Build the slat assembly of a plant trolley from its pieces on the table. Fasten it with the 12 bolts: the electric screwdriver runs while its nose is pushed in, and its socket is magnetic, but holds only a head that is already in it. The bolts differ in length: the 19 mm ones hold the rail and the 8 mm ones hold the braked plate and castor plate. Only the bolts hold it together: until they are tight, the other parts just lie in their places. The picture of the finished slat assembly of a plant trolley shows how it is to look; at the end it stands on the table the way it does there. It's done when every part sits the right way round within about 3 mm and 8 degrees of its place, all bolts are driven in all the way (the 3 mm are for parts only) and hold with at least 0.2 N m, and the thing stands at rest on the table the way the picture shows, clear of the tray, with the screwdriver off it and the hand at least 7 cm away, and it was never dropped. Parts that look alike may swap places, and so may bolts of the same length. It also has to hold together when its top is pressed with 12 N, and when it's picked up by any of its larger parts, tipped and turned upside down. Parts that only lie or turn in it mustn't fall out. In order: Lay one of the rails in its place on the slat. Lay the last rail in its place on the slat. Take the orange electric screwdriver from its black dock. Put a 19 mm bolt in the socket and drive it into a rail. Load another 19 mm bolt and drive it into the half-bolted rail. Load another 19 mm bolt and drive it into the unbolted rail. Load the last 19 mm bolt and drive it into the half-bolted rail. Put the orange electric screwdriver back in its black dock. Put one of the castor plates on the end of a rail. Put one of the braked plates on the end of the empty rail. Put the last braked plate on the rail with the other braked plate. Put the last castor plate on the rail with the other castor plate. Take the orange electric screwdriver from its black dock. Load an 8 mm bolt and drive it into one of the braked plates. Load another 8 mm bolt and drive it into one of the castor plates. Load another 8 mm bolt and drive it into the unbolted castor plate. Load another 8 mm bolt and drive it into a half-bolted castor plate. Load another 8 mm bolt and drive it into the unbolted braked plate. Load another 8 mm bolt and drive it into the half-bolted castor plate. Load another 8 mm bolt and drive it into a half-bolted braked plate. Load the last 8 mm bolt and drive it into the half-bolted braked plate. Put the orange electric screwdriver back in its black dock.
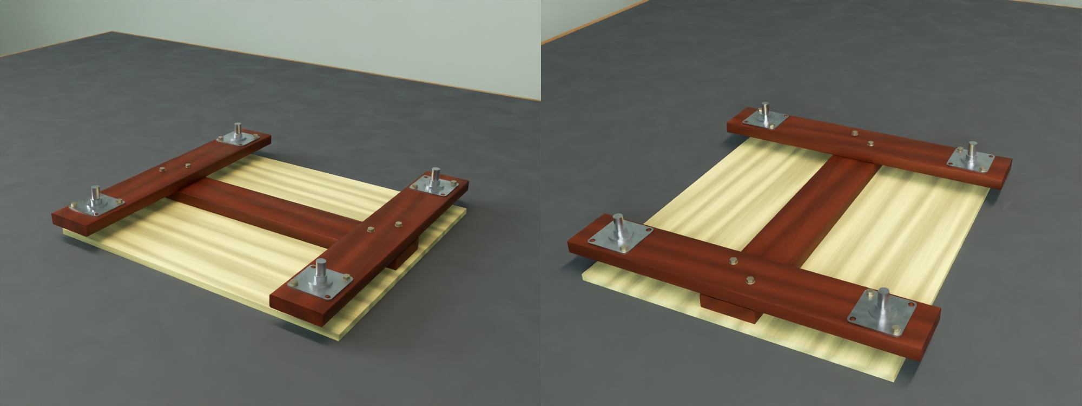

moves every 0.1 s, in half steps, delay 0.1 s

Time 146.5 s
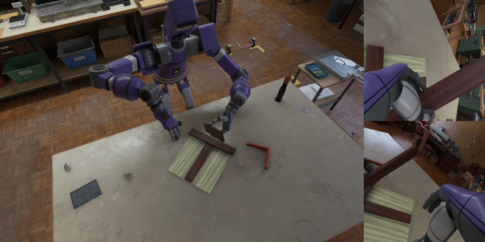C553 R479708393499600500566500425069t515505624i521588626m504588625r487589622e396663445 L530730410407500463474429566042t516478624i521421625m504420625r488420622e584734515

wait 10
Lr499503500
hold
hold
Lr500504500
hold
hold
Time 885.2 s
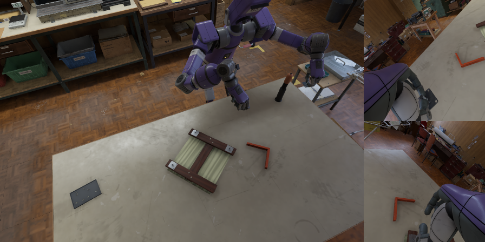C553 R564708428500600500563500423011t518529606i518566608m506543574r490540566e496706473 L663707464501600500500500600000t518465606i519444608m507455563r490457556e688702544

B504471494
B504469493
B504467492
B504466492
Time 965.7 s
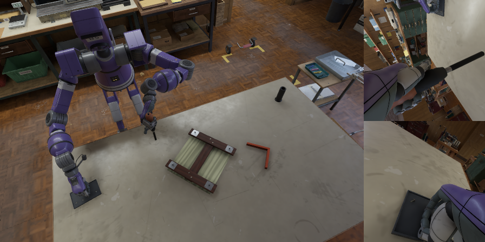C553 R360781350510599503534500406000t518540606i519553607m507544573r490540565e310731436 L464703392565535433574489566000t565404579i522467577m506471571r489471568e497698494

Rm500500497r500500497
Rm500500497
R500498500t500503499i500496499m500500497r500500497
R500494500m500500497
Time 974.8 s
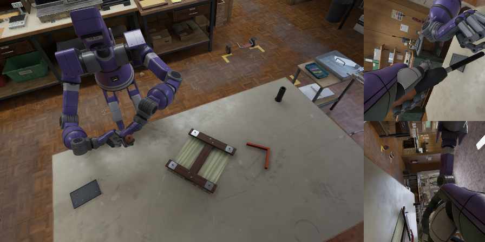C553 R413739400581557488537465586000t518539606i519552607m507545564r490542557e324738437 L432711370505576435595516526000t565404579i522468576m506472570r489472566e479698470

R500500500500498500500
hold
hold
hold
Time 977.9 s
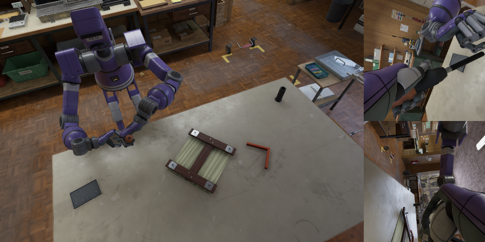C553 R413739400581557489537465586000t517539606i519552607m507545564r490542557e324738437 L432711370505576435595516525000t565404579i522468576m506472570r489472566e479698470

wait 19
R502500499
R505500497
R512498493
R518496491
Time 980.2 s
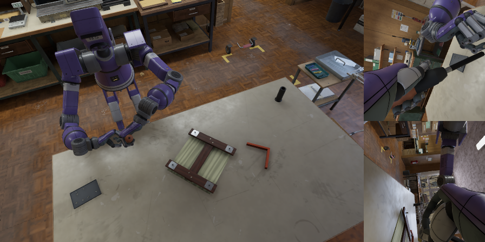C553 R413739400581557489537465586000t517539606i519552607m507545564r490542557e325738437 L432711370505576435595516525000t565404579i522468576m506472570r489472566e479698470

R519496492t501502500
R512496493
R506492495
hold
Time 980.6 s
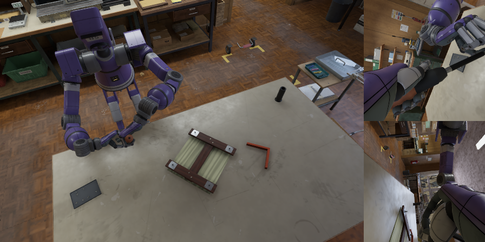C553 R417739398581557489536465586000t518539606i519552607m507545564r490542557e328737435 L432711370505576435595516526000t565404579i522468576m506472570r489472566e479698470

R502494499t500502499
R502494499
hold
R502496499
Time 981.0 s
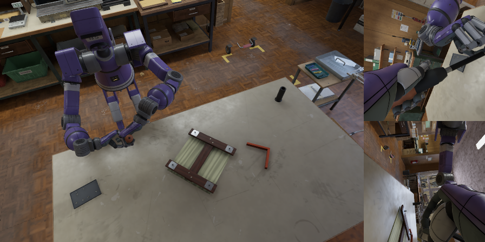C553 R418737397581557489537465586000t518539606i519552607m507545564r490542557e329736434 L432711370505576435595516526000t565404579i522468576m506472570r489472566e479698470

R501496497i501497498
R502500499t500503498i500498500
R502500499
Li499501494
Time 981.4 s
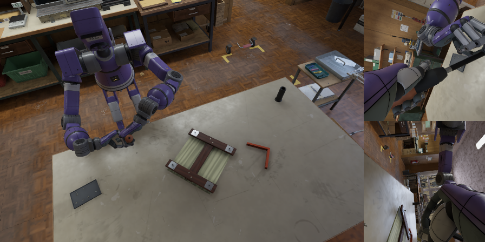C553 R418737397581557489537465586000t518540606i520551606m507545564r490542557e329736434 L432711370505576435595516525000t565404579i522468576m506472570r489472566e479698470

Rt500503498
Rt500504499 Lm500498493
hold
hold
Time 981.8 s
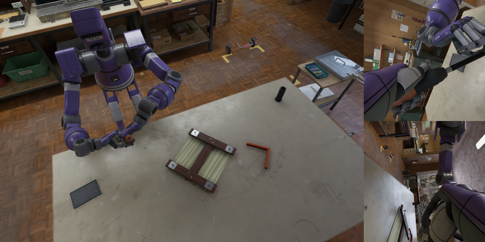C553 R418737397581557489537465586000t518540606i519551607m507545564r490542557e329736434 L432711370505576435595516525000t565404579i521468576m506472569r489472566e479698470

Ri500497499 Lm499498492
hold
hold
Rt500504498i501497498
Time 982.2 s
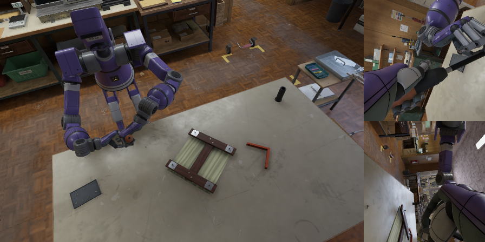C553 R418737397581557489537465586000t518540606i519551607m507545564r490542557e329736434 L432711370505576435595516525000t565404579i521468575m506472569r489472566e479698470

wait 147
Rt500503498i500498499m500500501r500500501
Rt500499499i500503500m500499505r500499504
Rt500494500i499509501m500500506r500499505
Rt500492501i499510501m500500506r500499506
Rt499493501i498507501m499500506r500499505
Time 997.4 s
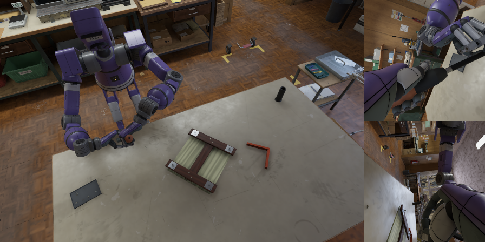C553 R418737397581557489537465586000t518538606i519556608m507544569r490541561e329736434 L432711370505576435595516525000t565404579i521468575m506472569r489472566e479698470

Ri499503500r500499504
hold
Rt500500499m500500501
R494498501 L502494499
R488492502t500501500 L504488495
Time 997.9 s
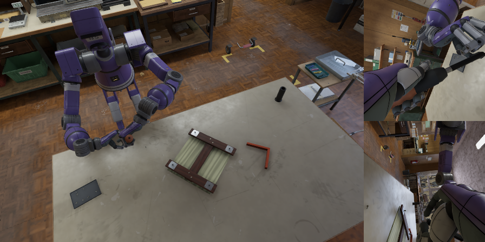C553 R418737397581557489537465586005t517532607i518561608m506544574r490540566e329736434 L432711370505576435595516525000t565404579i521468575m506472569r489472566e479698470

R475484504 L510480493500498500500
R463476508 L516474492499498498500
R460478505499506503500e456496503 L523472497497496495500
R465486498501514506500 L528478510494490489500
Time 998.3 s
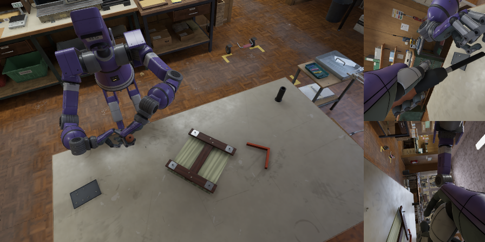C553 R413734398581557488537465586004t517533606i518561608m506544574r490540566e325736435 L434708369506576435595515526000t565404579i521468575m506472569r489472566e479696469

R474494493504522512500 L535486524491484487500
R482500491505528513500 L542492537486482482500e545490546
R485502492507532514500 L547498546486478478500
R483502493508532516500 L546496548486478478500
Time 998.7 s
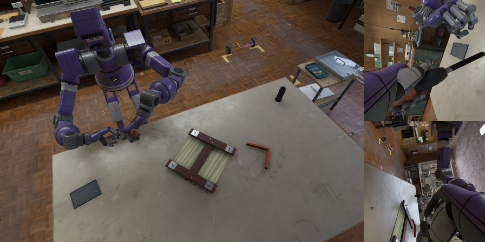C553 R407732396574563478552467579004t517533606i518561608m506544574r490540566e316735436 L442705373520570431593508535000t565404579i521468575m506472569r489472566e486694475

R483502493508534516500 L548496547484478479500
R485500492507534514500 L548498547484476479500r500497493
R485500492507532514500 L549500546486476478500
R484502490508532516500 L548498545486478478500
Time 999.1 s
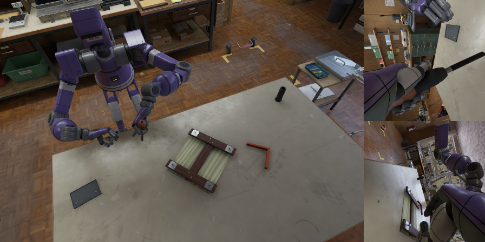C553 R403733394559573465573470561004t517533606i518561608m506544574r490540566e309734438 L453704383542556429587499550000t565404579i521468575m506472569r489472566e494695487

R485502490510534515500 L546498541487478480500
R485502490512534514500 L541496535489480483500
R485502490511534512500 L531498529491484487500r499497493
R485502488513532511500 L523498522493490488500
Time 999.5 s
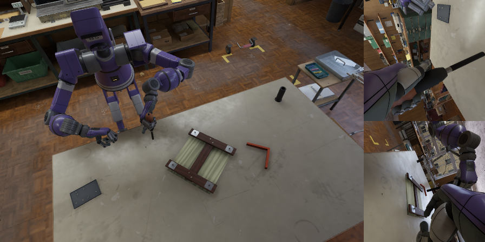C553 R399734392541581458589475539004t517533606i518561608m506544574r490540566e305731438 L464703392560541432577492563000t565404579i521468575m506473569r489472565e498697495

R483502489515532510500 L516498517495492491500
R483502489515534510500 L510498511497494495500
R485502488514534509500 L505498506499496498500
R485504488515534508500
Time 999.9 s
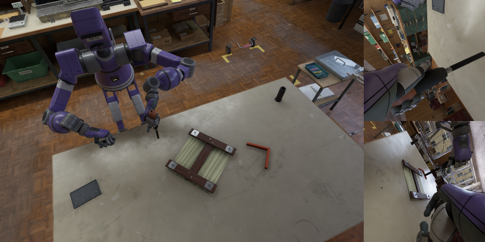C553 R395734389526587459596479517004t517533606i518561608m506544574r490540566e305730437 L467702395567534434573491568000t565404579i521468575m506473568r489472565e499698498

R485504488517532507500
R484502486517532507500 L500500500500500500500
R483502484516534505500
R484502486515532503500
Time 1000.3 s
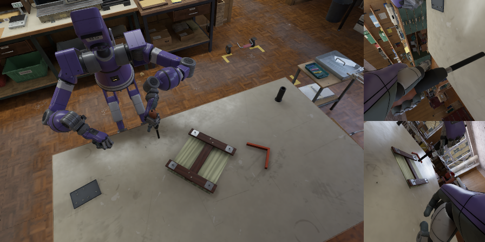C553 R391735386509594466598485487004t517533606i518561608m506544574r490540566e306729436 L468702396568533434572490569000t565404579i521468575m506473568r489472565e499698498

R482502487517532502500
R481502485517532502500
R481504485517534502500
R478504484518534500500
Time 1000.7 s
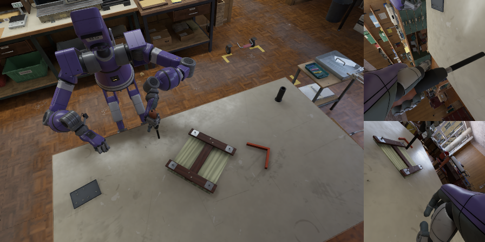C553 R386736384501597476592490462004t517533606i518561608m506544574r490540566e308728434 L468702396568533434572490569000t565404579i521468575m506473568r489472565e499698499

R479502486517532498500
R482502487517532498500
R482502487514530497500
R485502490512524498500
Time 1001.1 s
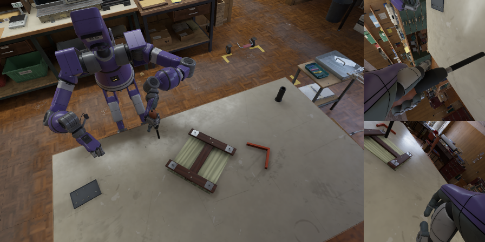C553 R382737381497599490580496439004t517533606i518561608m506544574r490540566e309728433 L468702396568533434572490569000t565404579i521468575m506473568r489472565e499698499

R486504491511520499500
R486504491508518498500
R486502491506512499500
R488502495504508500500
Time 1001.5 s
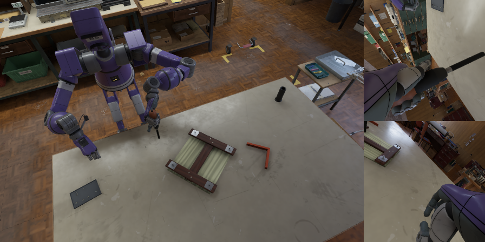C553 R379737379498600498570500428004t517533606i518561608m506544574r490540566e310728433 L468702396568533434572490569000t565404579i521468575m506473568r489472565e499698499

R492500497
hold
hold
hold
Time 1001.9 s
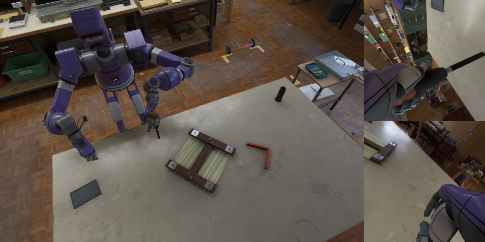C553 R377738379498600500566501425004t517533606i518561608m506544574r490540566e309727433 L468702396568533434572490569000t565404579i521468575m506473568r489472565e499698499

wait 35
Re489490497
Re471470493
Re460452489
Re460446489
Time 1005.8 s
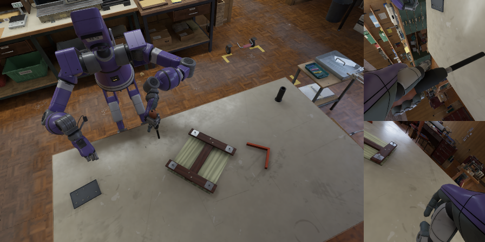C553 R377738379498600500566501425004t517533606i518561608m506544574r490540566e307725432 L468702396568533434572490569000t565404579i521468575m506473568r489472565e499698498

R500500500e464446492
Re469446492
Re471448493
Re477452494
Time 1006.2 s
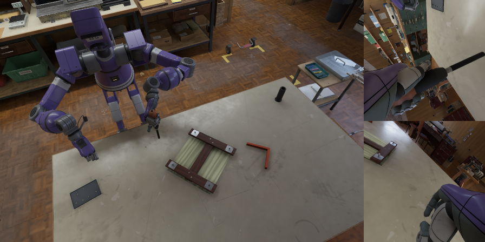C553 R377738378498600500566501425004t517533606i518561608m506544574r490540566e299713430 L468702396568533434572490569000t565404579i521468575m506473568r489472565e499698499

hold
hold
hold
hold
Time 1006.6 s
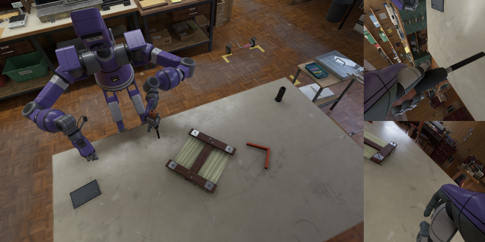C553 R377738379498600500566501425004t517533606i518561608m506544574r490540566e296707429 L468702396568533434572490569000t565404579i521468575m506473568r489472565e499698498

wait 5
B500501500
B500504500
R500500500 B500508500
B500511500
